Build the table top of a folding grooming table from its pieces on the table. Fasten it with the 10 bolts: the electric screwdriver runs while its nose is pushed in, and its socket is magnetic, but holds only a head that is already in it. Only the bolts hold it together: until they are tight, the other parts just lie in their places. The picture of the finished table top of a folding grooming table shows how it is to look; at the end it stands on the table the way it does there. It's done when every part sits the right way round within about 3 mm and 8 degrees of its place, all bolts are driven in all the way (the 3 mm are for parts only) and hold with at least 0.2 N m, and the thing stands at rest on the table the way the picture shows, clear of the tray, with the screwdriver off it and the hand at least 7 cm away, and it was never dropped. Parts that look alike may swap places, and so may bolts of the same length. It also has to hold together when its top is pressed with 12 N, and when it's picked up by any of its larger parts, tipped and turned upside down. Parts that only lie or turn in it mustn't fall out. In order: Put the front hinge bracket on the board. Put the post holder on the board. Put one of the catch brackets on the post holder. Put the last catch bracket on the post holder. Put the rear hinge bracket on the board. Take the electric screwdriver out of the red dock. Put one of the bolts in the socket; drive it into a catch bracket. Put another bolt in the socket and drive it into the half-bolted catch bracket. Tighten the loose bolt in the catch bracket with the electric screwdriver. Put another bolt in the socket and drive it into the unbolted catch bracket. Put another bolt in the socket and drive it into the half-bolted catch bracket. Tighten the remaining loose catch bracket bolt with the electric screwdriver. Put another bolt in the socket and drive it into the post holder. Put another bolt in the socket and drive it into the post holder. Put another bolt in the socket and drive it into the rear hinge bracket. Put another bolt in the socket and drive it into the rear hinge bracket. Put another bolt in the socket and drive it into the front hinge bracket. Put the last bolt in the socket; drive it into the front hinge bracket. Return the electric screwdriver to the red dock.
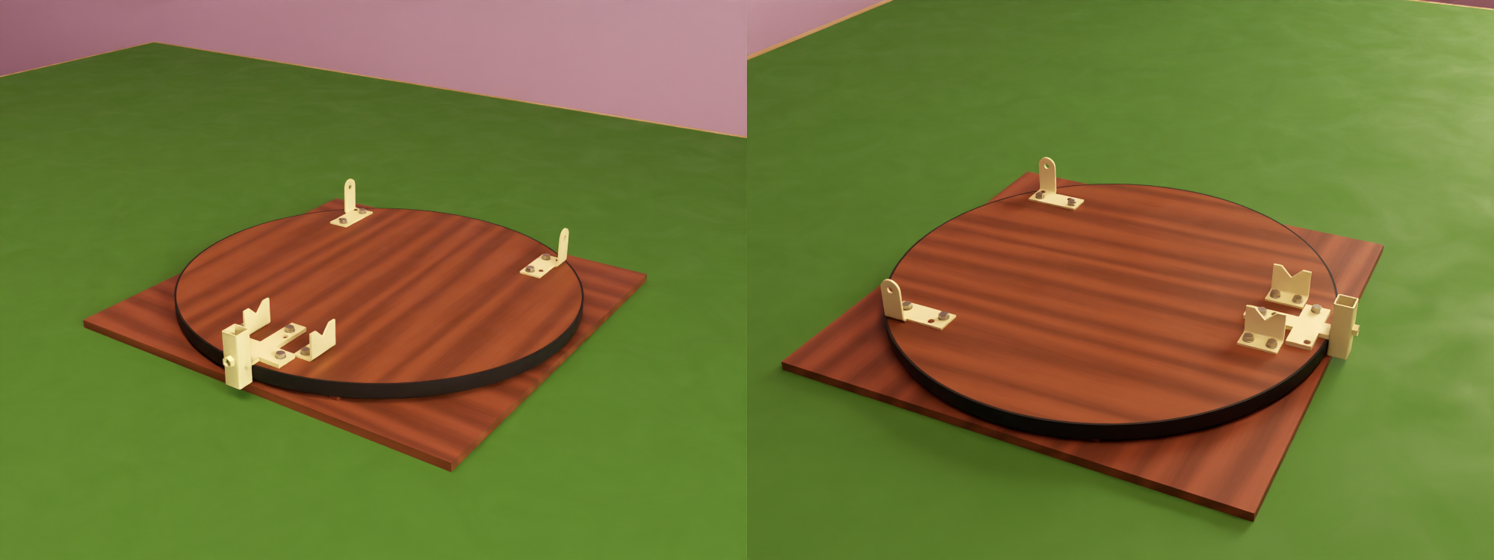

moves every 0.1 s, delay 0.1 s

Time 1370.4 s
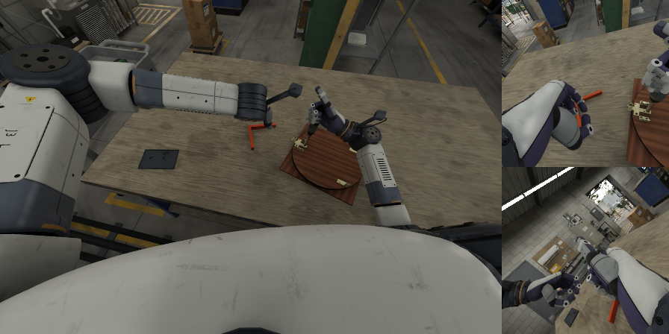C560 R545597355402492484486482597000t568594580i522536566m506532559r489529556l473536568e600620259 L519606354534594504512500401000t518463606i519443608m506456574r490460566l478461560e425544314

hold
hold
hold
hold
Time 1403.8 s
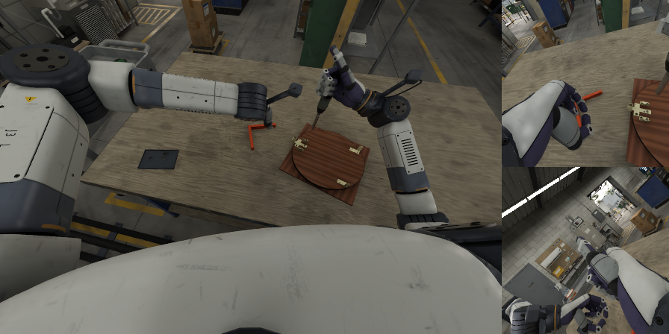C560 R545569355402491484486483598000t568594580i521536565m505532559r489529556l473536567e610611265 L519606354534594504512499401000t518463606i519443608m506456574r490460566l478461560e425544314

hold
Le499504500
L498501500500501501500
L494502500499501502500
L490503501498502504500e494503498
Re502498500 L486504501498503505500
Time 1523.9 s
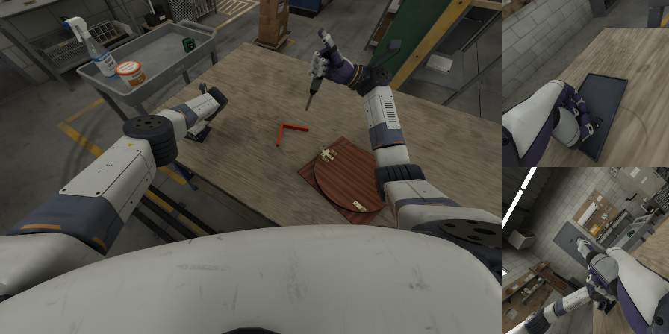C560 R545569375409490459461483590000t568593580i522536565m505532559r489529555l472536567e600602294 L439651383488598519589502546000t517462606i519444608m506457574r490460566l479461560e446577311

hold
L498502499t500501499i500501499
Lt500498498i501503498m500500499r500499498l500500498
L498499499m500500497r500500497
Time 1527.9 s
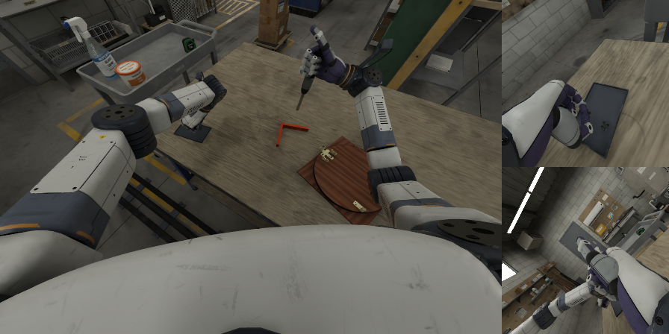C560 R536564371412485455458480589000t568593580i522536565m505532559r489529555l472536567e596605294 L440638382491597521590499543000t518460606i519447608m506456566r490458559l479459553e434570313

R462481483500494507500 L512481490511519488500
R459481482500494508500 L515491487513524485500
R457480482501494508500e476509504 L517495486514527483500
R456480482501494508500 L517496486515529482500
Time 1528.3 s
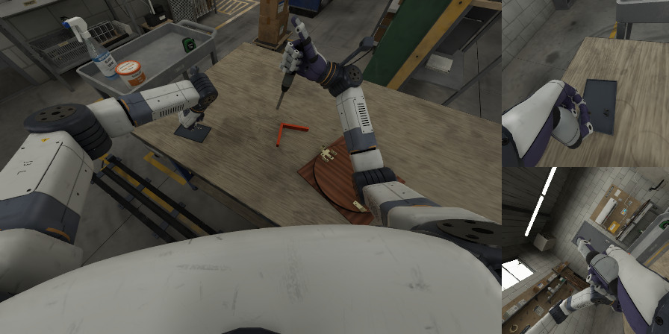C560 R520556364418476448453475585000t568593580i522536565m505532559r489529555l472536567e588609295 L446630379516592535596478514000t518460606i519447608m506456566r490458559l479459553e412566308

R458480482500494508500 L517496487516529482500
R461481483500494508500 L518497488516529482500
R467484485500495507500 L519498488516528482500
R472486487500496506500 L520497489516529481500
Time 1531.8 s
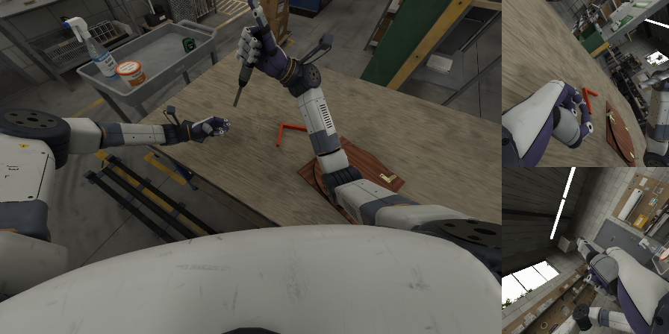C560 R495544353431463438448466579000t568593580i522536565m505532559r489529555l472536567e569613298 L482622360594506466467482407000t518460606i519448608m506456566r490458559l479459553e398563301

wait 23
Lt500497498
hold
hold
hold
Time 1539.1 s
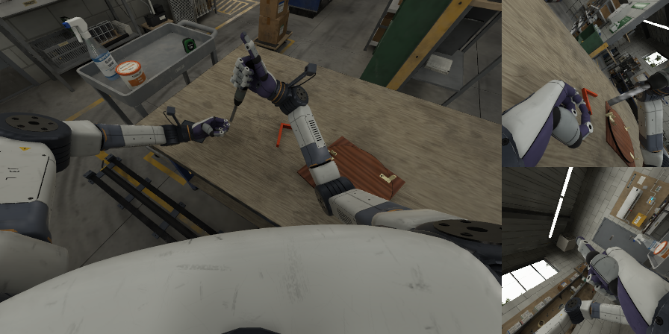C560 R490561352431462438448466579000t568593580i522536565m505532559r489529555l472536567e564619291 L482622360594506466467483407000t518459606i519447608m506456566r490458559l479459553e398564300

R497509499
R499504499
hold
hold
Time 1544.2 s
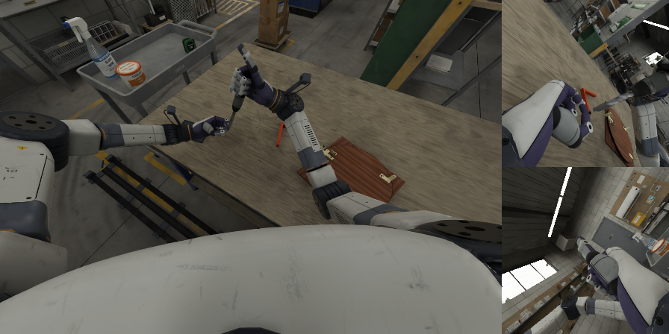C560 R489565351431463438448466579000t568593580i522536565m505532559r489529555l472536567e563620290 L483621360594506466467483407000t518459606i519447608m506456566r490458559l479459553e398564300

hold
L501498500
hold
hold
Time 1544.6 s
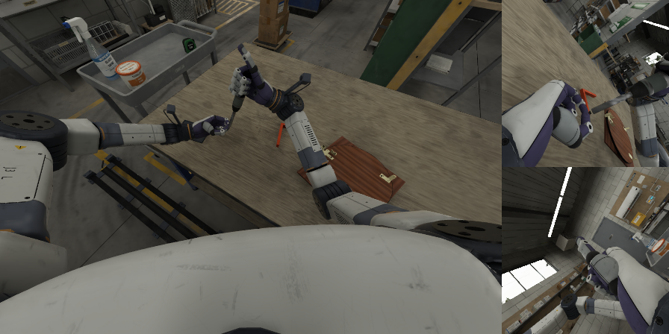C560 R489565351431463438448466579000t568593580i522536565m505532559r489529555l472536567e563620290 L483620360594506466467483407000t518459606i519447608m506456566r490458559l479459553e397563300

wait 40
Lt500497497
hold
hold
Lt500497498
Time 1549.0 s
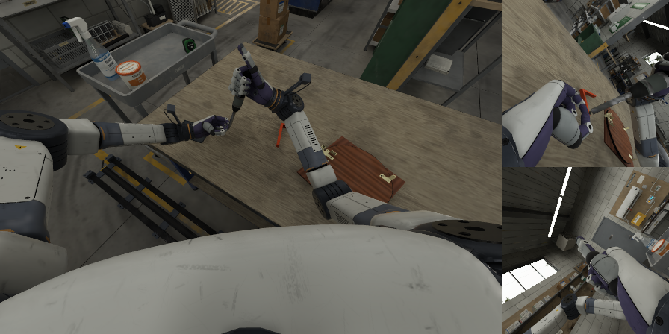C560 R489565351431463438448466579000t568593580i522536565m505532559r489529555l472536567e563620290 L483620360594506466467483407000t518460606i519447608m506456566r490458559l479459553e397563300

L501499500
L501498500
L501497500
L500498499
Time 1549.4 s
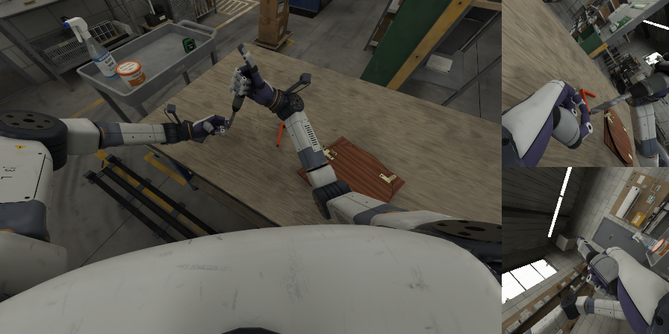C560 R489565351431463438448466579000t568593580i522536565m505532559r489529555l472536567e563620290 L483620360594506466467483407000t518460605i519447608m506456566r490458559l479459553e397563300

L500498499
hold
hold
L500499500
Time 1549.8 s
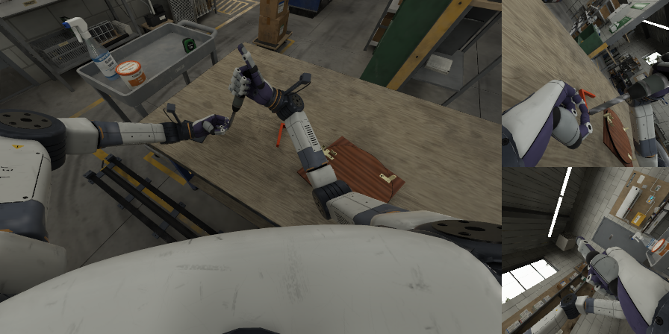C560 R489565351431463438448466579000t568593580i522536565m505532559r489529555l472536567e563620290 L483619360594506466467483407000t517460605i519447608m506456566r490458559l479459553e397562300

hold
hold
hold
hold
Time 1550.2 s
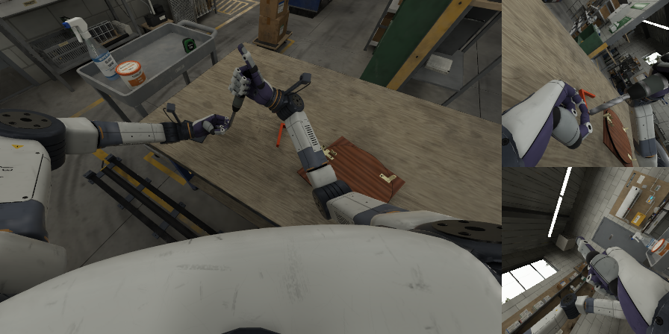C560 R489565351431463438448466579000t568593580i522536565m505532559r489529555l472536567e563620290 L483619360594506466467483407000t517459605i519447608m506456566r490458559l479459553e397562300

hold
hold
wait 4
Lt501498499
Li500503499
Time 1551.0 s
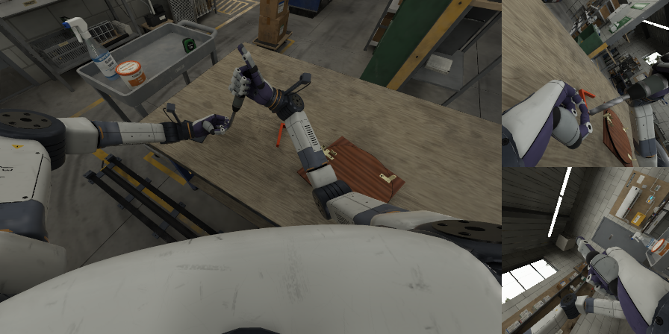C560 R489565351431463438448466579000t568593580i522536565m505532559r489529555l472536567e563620290 L483619360594506466467483407000t517459605i519447608m506456566r490458559l479459553e397562300

hold
hold
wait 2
Li501503498
hold
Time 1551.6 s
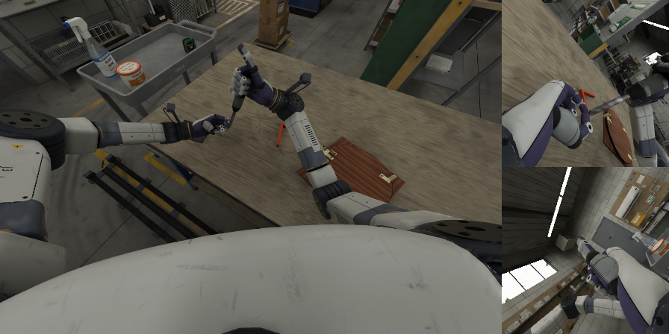C560 R489565351431463438448467579000t568593580i522536565m505532559r489529555l472536567e563620290 L483619360594506466467483407000t518459605i519447608m506456566r490458559l479459553e397562300

hold
hold
hold
Lt500498500
hold
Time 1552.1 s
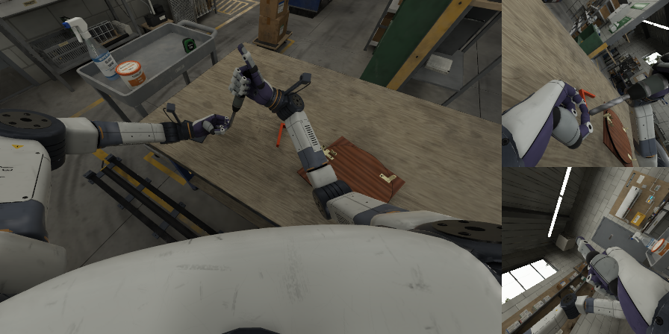C560 R489565351431463438448467579000t568593580i522536565m505532559r489529555l472536567e563620290 L483619360594506466467483407000t518459605i519447608m506456566r490458559l479459553e397562300

hold
hold
R500498500
R504489500
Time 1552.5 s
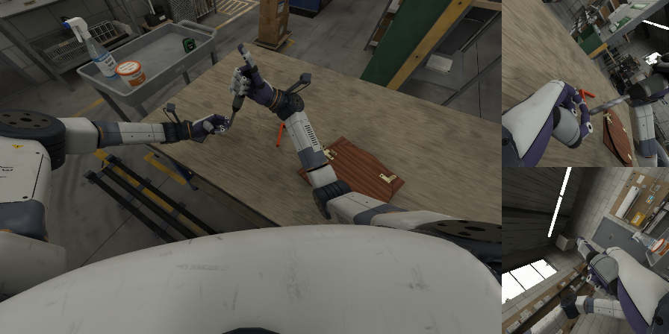C560 R489565351431463438448467579000t568593580i522536565m505532559r489529555l472536567e563620290 L483619360594506466467483407000t518459606i519447608m506456566r490458559l479459553e397562300

R508478501e509495508
R511470502 Li500504498
R510468502
R509468502 L500500500
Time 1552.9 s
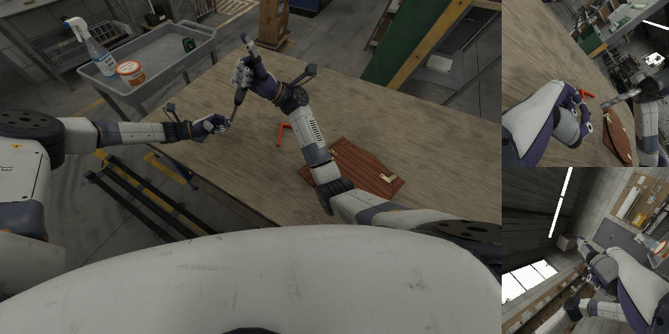C560 R491558352431463438448466579000t568594580i522536565m505532559r489529555l472536567e566618292 L483618360594506466467483407000t518460606i519447608m506456566r490458559l479459553e397562300

R508473503500500500500 Lt501497498
R508477503
R506482502
R504489501
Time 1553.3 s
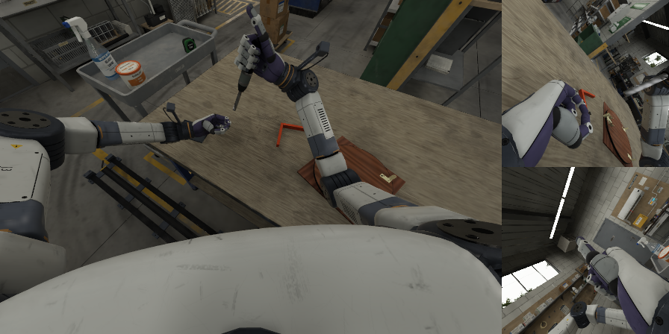C560 R495547353431463438448466579000t568594580i522536565m505532559r489529555l472536567e568614297 L483618360594506466467483407000t518460606i519448608m506456566r490458559l479459553e397562300

hold
hold
hold
R499499499500499500500
hold
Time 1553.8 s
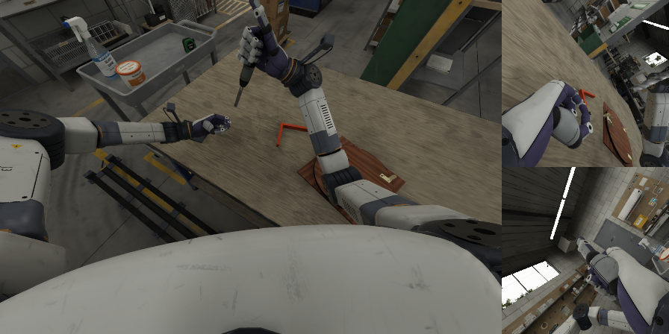C560 R496544353431462438448466579000t568594580i522536565m505532559r489529555l472536567e569613298 L483618360594506466467483407000t518460606i519448608m506456566r490458559l479459553e397562300

hold
R500500500
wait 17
R505499500
R516498501
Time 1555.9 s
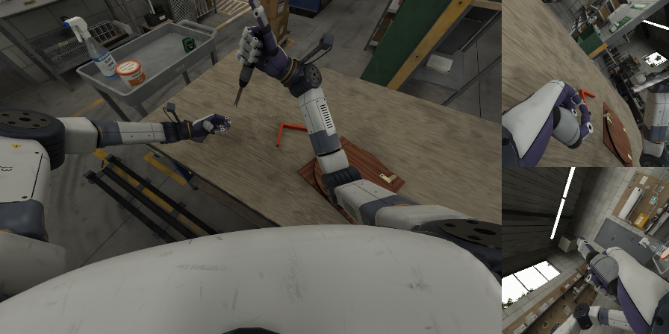C560 R496544353431462438448467578000t568594580i522536565m505532559r489529555l472536567e569613298 L483618360594506466467483407000t518460606i519448608m506456566r490458559l479459553e397562300

R528498503e518498498
R537499504
R540499505
R536499504
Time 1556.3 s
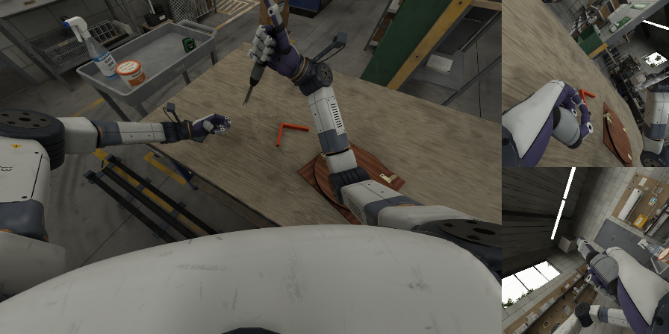C560 R506544354431462438448467579000t568594580i522536565m505532559r489529555l472536567e575612297 L483618360594506466467483407000t518460606i519448608m506456566r490458559l479459553e397562300

R530500503
R524500503
R517500502
R508500501501500500500
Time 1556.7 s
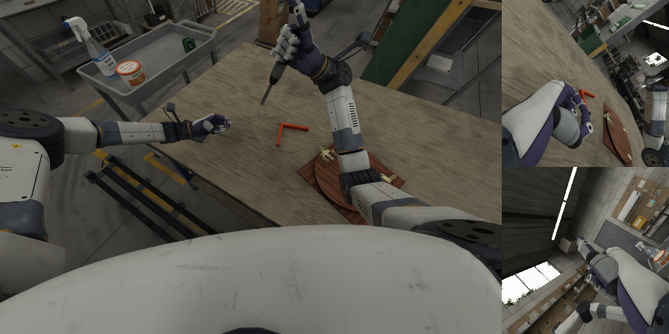C560 R519544356431462438448467579000t568594580i522536565m505532559r489529555l472536567e581611296 L483618360594506466467483407000t518460606i519448608m506456566r490458559l479459553e397562300

R502500500
hold
hold
hold
hold
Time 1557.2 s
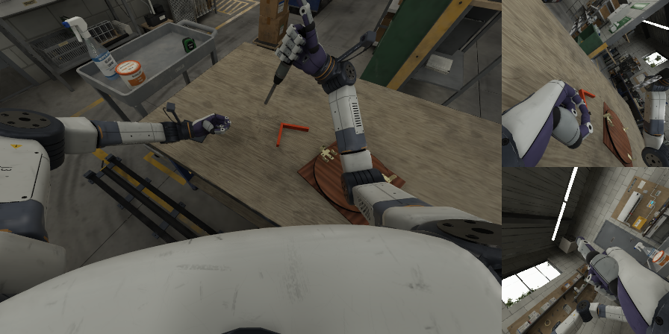C560 R521544356431462438448466578000t568594580i522536565m505532559r489529555l472536567e581611296 L483618360594506466467483407000t518460606i519448608m506456566r490458559l479459553e397562300

hold
B502501499
B505505496
B509511493
B513517489
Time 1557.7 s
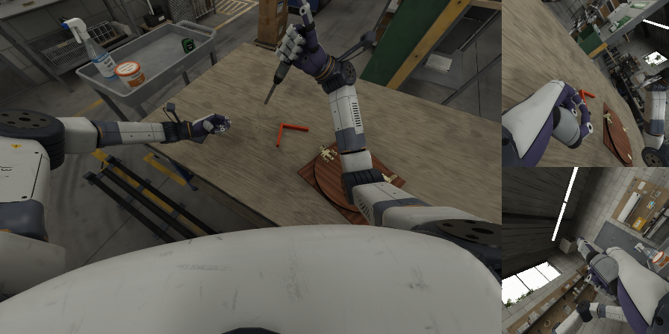C560 R521544356431462438448466578000t568594580i522536565m505532559r489529555l472536567e581611296 L483618360594506466467483407000t518460606i519448608m506456566r490458559l479459553e397562300

B518522486
B522527482
B525532479
B528536476
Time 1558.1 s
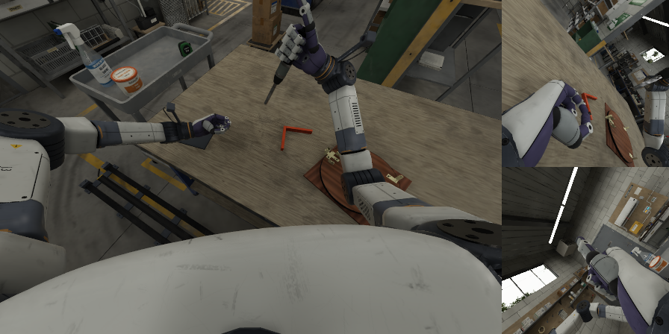C560 R521544356431462438448466578000t568594580i522536565m505532559r489529555l472536567e582611296 L483618360594506466467483407000t518460606i519448608m506456566r490458559l479459553e398562298

B531541474
B532546472
B534551470
B535554468
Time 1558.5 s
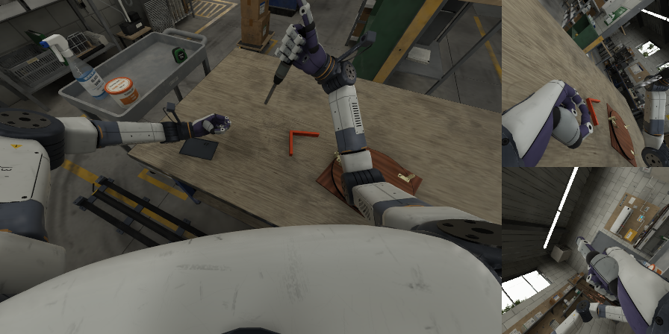C560 R521544356431462438448466578000t568594580i522536565m505532559r489529555l472536567e581611296 L483618360594506466467483407000t518460606i519448608m506456566r490458559l479459553e396562300

B535557467
B536560465
Lt500497498 B535562464
B533565464
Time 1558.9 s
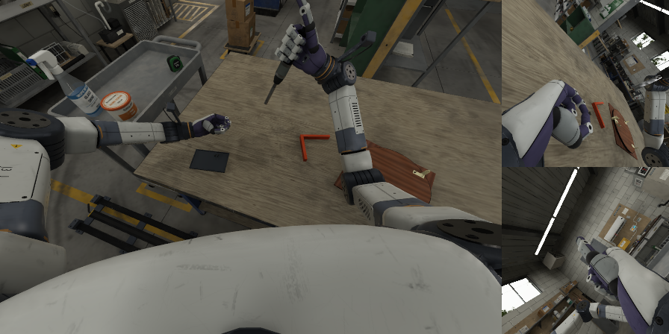C560 R521544356431462438448466578000t568594580i522536565m505532559r489529555l472536567e584611296 L483618360594506466467483407000t518460606i519448608m506456566r490458559l479459553e399562297

B531565465
B530566465
B527564466
B524563467
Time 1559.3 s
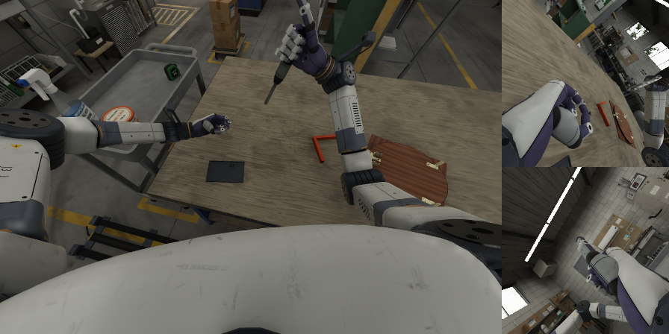C560 R521544356431462438448467578000t568594580i522536565m505532559r489529555l472536567e584611296 L483618360594506466467483407000t518460606i519448608m506456566r490458559l479459553e400562298

B521561468
B519559469
B517555472
B515552474
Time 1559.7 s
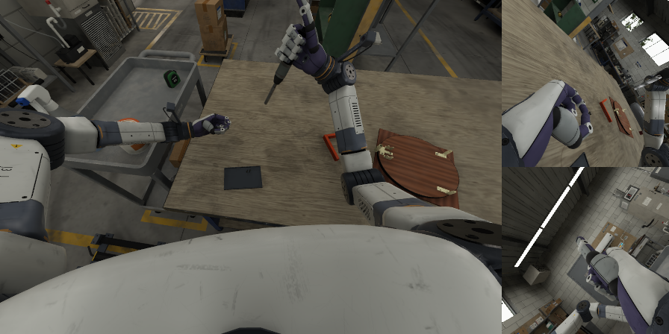C560 R521544356431462438448466578000t568594580i522536565m505532559r489529555l472536567e584611296 L483618360594506466467483407000t518460606i519448608m506456566r490458559l479459553e399562299

B512547476
B510541479
B508534482
B505528486
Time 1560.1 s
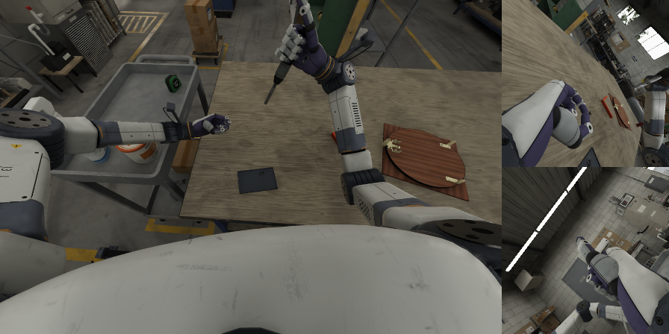C560 R521544356431462438448467578000t568594580i522536565m505532559r489529555l472536567e583611296 L484618360594505466467483407000t518460606i519448608m506456566r490458559l479459553e399562299

B504522489
B503515493
B501508496
hold
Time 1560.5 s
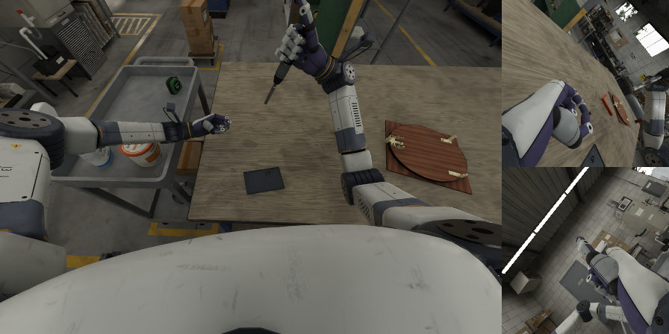C560 R521544356431462438448467578000t568594580i522536565m505532559r488529555l472536567e582611296 L484618360594505466467483407000t518460606i519448608m506456566r490458559l479459553e398562300

B500500499
B500501499
B501502499
Li501503498 B501503499
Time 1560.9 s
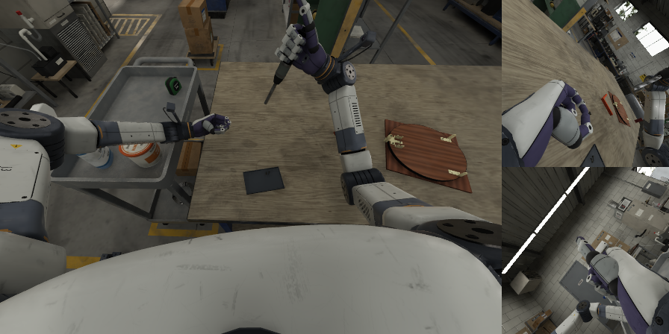C560 R521544356431462438448466578000t568594580i522536565m505532559r489529555l472536567e581611296 L483618360594506466467483407000t518460606i519448608m506456566r490458559l479459553e396562300

B500504499
B500504498
B501504498
B501505497
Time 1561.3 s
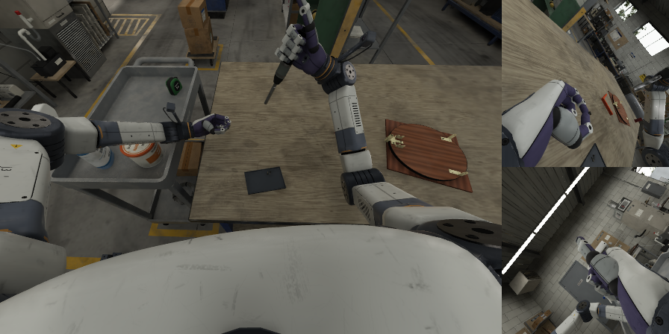C560 R521544356431462438448466578000t568594580i522536565m505532559r488529555l472536567e582611296 L483618360594506466467483407000t518460606i520448608m506456566r490458559l479459553e397562300

B501506497
B501506497
B501506497
B501507497
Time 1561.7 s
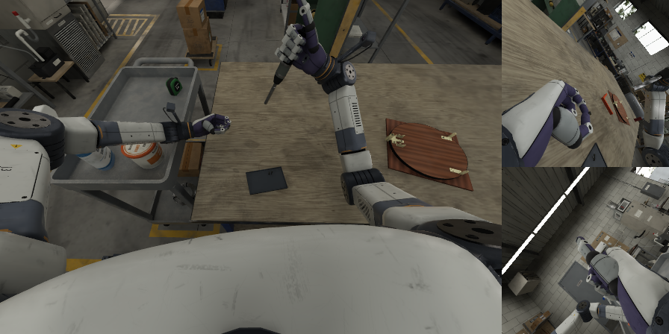C560 R521544356431462438448466578000t568594580i522536565m505532559r488529555l472536567e582611296 L483618360594506466467483407000t518460606i520448608m506456566r490458559l479459553e397562300

B501508496
B501508496
B501508496
Lt501496498 B501508496
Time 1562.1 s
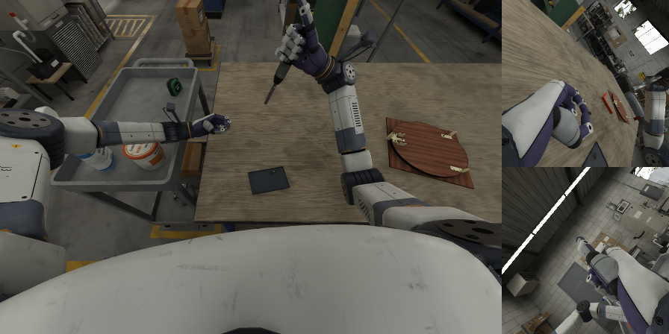C560 R521544356431462438448466578000t568594580i522536565m505532559r488529555l472536567e582611296 L483618360594506466467483407000t518460606i520448608m506456566r490458559l479459553e397562300

B501509495
B501509495
B502510495
Lt501497498 B502510495
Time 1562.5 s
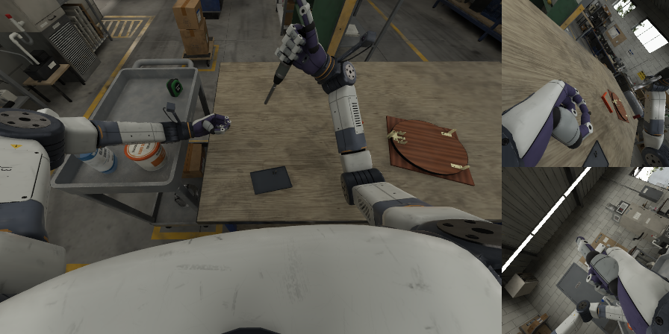C560 R521544356431462438448466578000t568594580i522536565m505532559r488529555l472536567e582611296 L483618360594506466467483407000t518460606i520448608m506456566r490458559l479459553e397562300

B501510495
B501510495
B501510495
B501511495
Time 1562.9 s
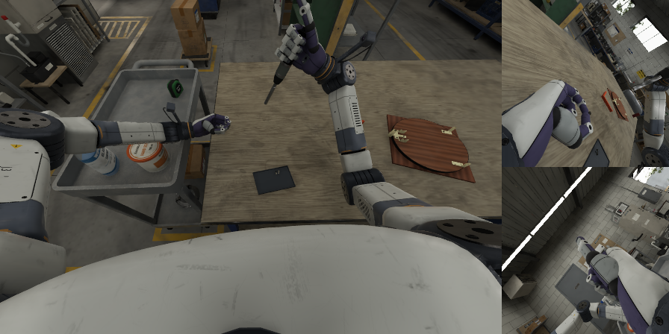C560 R521544356431462438448466578000t568594580i522536565m505532559r489529555l472536567e582611296 L483618360594506466467483407000t518460606i520448608m506456566r490458559l479459553e397562300

B501511495
B501511494
B501510494
B501511494
